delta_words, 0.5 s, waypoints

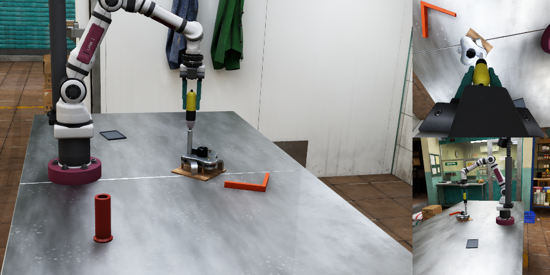R -34 401 1758, 0 100 1, -100 0 1, 33. Camera 1391, 1 28 96, 100 -4 0

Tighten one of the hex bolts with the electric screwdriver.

R right 1 down 4 tipaway 0 close 33
